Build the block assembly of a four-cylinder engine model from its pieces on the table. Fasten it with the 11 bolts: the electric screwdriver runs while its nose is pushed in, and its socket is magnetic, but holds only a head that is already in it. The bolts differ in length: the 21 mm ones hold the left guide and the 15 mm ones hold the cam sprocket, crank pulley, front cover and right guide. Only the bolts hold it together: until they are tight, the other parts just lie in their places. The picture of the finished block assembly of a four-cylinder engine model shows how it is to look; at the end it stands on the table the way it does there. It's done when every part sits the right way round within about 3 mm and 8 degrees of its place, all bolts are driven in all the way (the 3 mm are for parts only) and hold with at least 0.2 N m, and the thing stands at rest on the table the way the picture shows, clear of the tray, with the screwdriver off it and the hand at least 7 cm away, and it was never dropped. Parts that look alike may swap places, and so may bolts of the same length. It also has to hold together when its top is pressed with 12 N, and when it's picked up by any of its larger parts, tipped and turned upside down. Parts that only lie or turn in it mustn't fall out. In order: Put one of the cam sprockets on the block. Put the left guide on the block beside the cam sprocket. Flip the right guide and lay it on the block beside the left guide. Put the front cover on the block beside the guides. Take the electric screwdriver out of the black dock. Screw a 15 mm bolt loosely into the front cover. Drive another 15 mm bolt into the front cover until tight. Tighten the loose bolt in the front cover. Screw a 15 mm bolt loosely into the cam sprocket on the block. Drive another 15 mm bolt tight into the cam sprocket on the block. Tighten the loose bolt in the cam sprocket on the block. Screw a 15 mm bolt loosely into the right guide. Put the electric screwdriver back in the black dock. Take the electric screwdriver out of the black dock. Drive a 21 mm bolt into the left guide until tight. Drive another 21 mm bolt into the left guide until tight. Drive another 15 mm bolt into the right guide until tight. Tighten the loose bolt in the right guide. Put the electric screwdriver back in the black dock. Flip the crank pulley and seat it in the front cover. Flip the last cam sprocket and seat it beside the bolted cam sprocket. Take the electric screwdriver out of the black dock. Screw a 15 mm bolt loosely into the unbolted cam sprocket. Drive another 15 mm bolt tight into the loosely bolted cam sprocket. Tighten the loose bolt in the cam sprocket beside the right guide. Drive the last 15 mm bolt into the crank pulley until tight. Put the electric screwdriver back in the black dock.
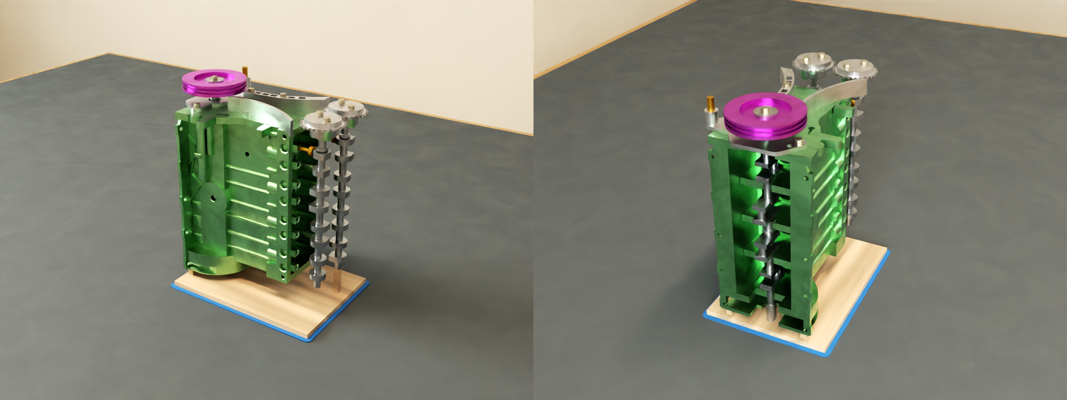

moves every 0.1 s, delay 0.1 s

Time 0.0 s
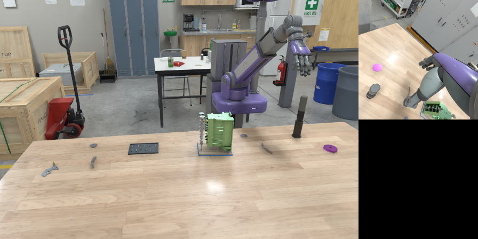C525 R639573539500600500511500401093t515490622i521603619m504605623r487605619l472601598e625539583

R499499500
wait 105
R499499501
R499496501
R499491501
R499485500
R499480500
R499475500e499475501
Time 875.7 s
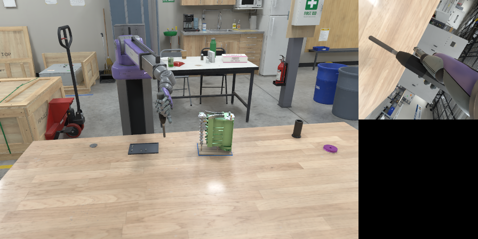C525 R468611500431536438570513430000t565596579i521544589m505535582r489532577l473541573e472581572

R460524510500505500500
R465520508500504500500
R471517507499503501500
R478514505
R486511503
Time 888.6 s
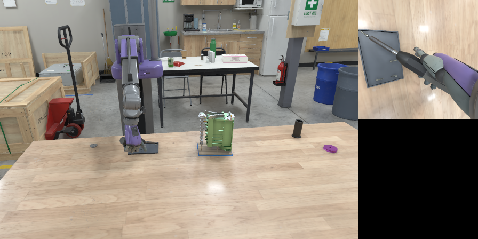C525 R438654501447581526554556438000t565596579i521544589m505535582r489532577l473541573e443592528

R500502502
R500499501499500499500
hold
hold
hold
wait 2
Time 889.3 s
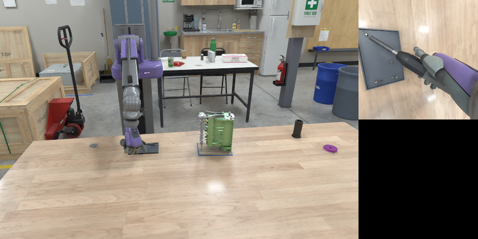C525 R438656502448581526555555437000t565596579i521544589m505535582r489532577l473541573e442594528

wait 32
R503499499500497499500
R508501497500493499500
R509502498500493500500
R505500501
R502499504
R501498504500500499500
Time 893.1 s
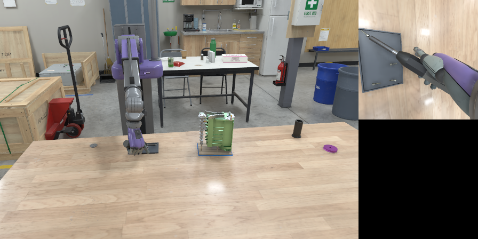C525 R441657501445581522559556441000t565596579i521544589m505535582r489532577l473541573e445595528

R501499504
R501499503
hold
R500499502
R500499503
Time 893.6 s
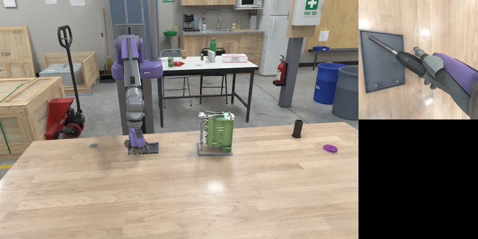C525 R442657502446581522559555442000t565596579i521544589m505535582r489532577l473541573e445595529

R501498503
hold
hold
hold
hold
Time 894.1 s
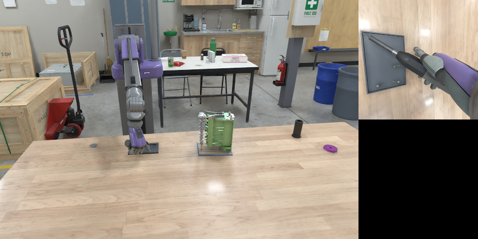C525 R442657503446581522559555442000t565596579i521544589m505535582r489532577l473541573e445595529

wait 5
R500499501
R500499502499500500500
R501498502
R501498501497498498500m500499495
R502499499495495493500
R503501499492493488500
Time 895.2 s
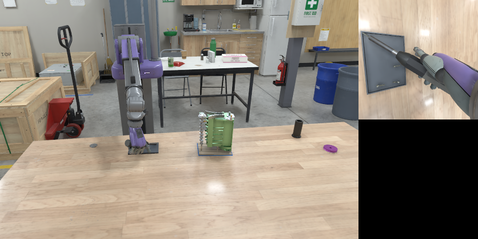C525 R443657502447583520561553441000t565596579i521544589m505535582r489531577l473541573e444595531

R503501498491492486500
R503501498491491485500
R504501498492491485500
R504501499492491485500
R504501499491491485500
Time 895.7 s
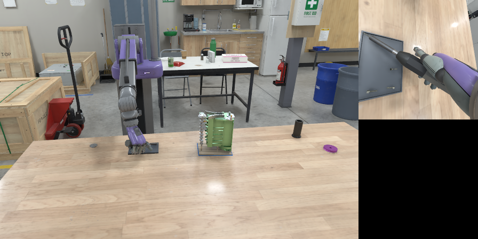C525 R445659500467594502579529446000t565596579i521544589m505535582r489531577l473541573e434597536

R504500499491491485500
R504500498492491485500t500499501
R504500498492491485500
R504500499492491485500l500499498
R504499499491491484500
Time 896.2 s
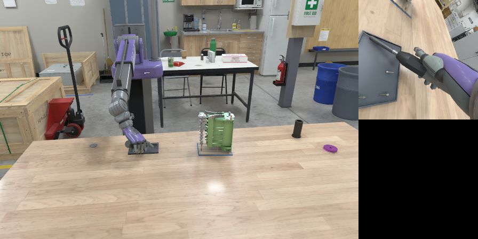C525 R449660498491599486590502456000t564597579i521544589m505535582r489531577l473540573e423603539

R504498499491491484500
R504499499492492485500
R504499499492492485500
R504498499491492485500
R503498499491492485500
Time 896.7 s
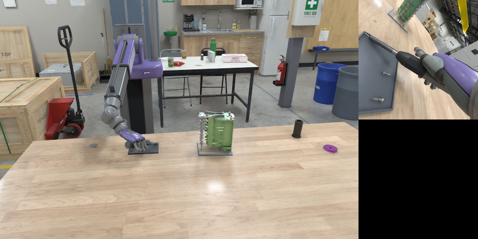C525 R452659496520594473592473471000t564597579i521543588m505535582r489531577l472540573e414612539

R504497499491492485500
R503497499491492485500m500499495
R503497500491492485500
R503496500492492485500
R504496500492492485500
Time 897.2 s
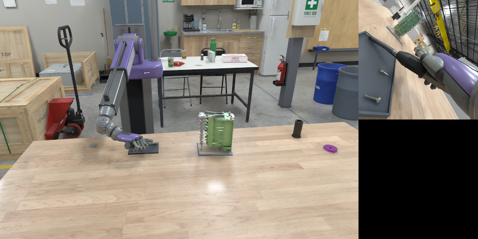C525 R455658495547581465584447489000t564597579i521543588m505534582r489531577l472540573e408623536

R503496500492492485500
R502497500494493488500m500499494
R500501500498496492500
R499504500502499496500
R499504500503500498500
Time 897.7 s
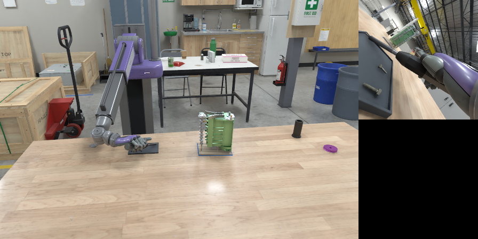C525 R457657495565567464572431502000t564597579i521543588m505534582r489531577l472540573e405632532

R500502501503500499500
hold
R500499501500500500500
hold
hold
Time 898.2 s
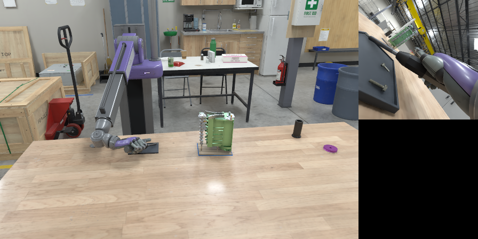C525 R457658494567567466571429499000t564596579i521543588m505534582r489531577l472540573e404633531

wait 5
R498495500
R497490498
R496485496
R496481495i500498495
R497485497
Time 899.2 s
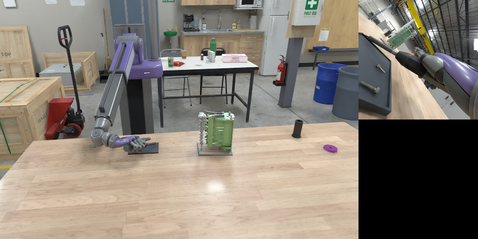C525 R457656493566566466571429500000t565596579i521543588m505534582r489531577l472540573e404631531

R498491499
hold
hold
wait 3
R499498501501500501500
hold
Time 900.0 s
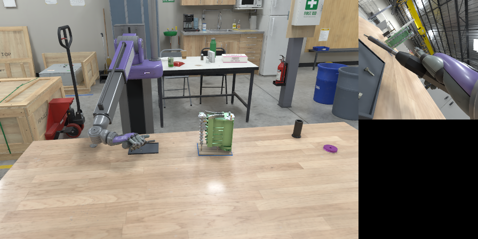C525 R456652492566566466571429500000t565596579i521543588m505534582r489531577l472540573e403628530

hold
hold
hold
hold
hold
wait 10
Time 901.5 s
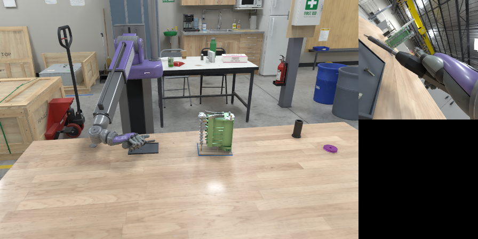C525 R456652492566567466571430499000t565596579i521543588m505534582r489531577l472540573e403627530

hold
hold
hold
hold
hold
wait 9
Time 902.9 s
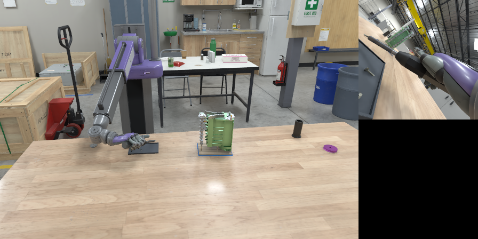C525 R456652492566567466571430499000t565596579i521543588m505534582r489531577l472540573e403627530

hold
hold
hold
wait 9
R502495502500499501500
R506489503499497502500
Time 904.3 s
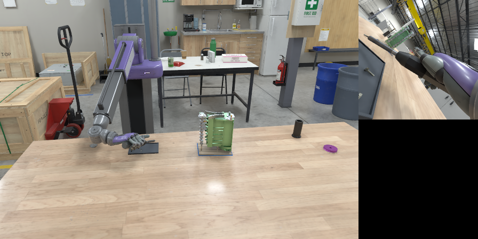C525 R456652493566567466571430500000t565596579i521543588m505534581r489531577l472540573e404627530

R513481504497495505500
R520476505496493508500
R528471507495492510500
R532465507494491511500
R535461509492490512500
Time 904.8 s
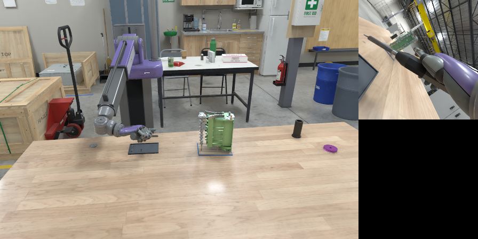C525 R466642495561572468578439512000t565596579i521543588m505534581r489531577l472540573e411616528

R537459510491490513500
R538458510491491513500
R537457508491493512500
R536458507490494510500
R536458506490495509500
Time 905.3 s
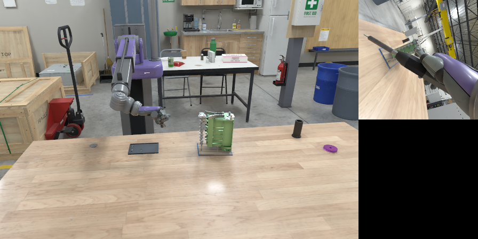C525 R486621498549579463586462533000t565596579i521543588m505534581r489531577l472540573e434586529

R536458505489496508500
R537458504489497507500
R537458505489498507500
R538458506489499506500
R537458507488500505500
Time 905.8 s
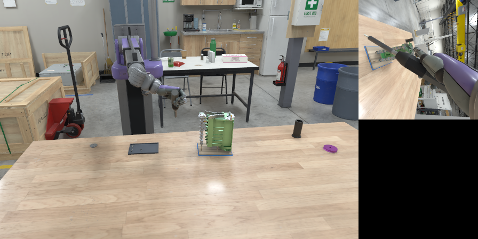C525 R502603500541577452588479543000t565596579i521543588m505534581r489531576l472540573e450569533

R537459506488500505500
R538461505488500505500
R540463506488500505500
R543467507487501505500
R545471509486502506500
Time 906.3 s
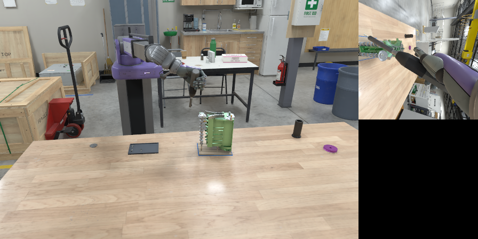C525 R522585501535569436589497545000t565596579i521543588m505534581r489531576l472540573e469551541

R548476508485503506500
R549483507485503505500
R548490506485504503500
R543497507486504502500l500499498
R535503507488503501500
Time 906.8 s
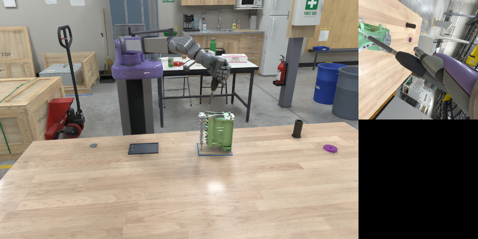C525 R548576504525551418591516537000t565596579i521543588m505534581r489531576l472540573e498545554

R526507506490502500500
R515511504494502499500
R505513503l500499498
R500510502
hold
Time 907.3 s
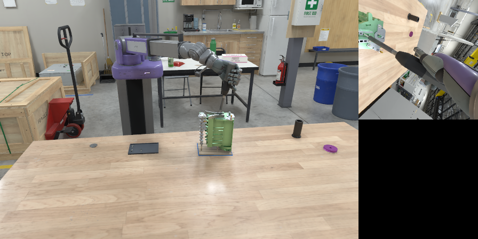C525 R556581505523543413592519533000t565596579i521543588m505534581r489531576l472539573e505552559

Rl500499497
hold
R498498501
hold
hold
hold
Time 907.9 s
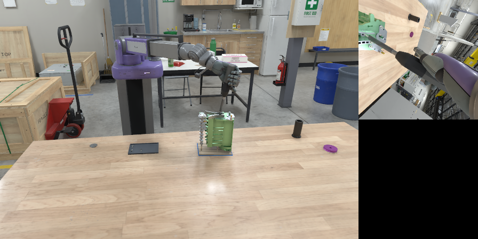C525 R556582505523543413592519533000t565596579i521543588m505534581r489531576l472539572e505553559

hold
hold
hold
hold
hold
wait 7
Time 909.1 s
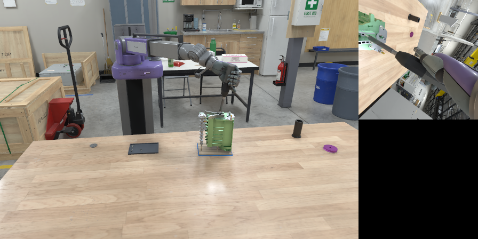C525 R556582505523543413592519533000t565596579i521543588m505534581r489531576l472539572e505553559

hold
hold
hold
hold
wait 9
R499500501
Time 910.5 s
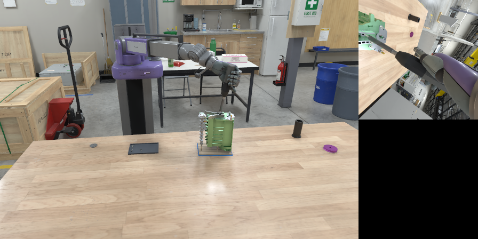C525 R556582505523543413592519533000t565596579i521543588m505534581r489531576l472539572e505553559

R498503500
R498503500
hold
R499498501
R499498501
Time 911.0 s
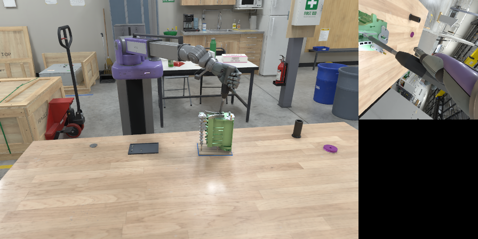C525 R556583504523543413592519533000t565596579i521543588m505534581r489531576l472539572e505554558

R499499501
R500499501
R500499500r500499496
hold
R499497500
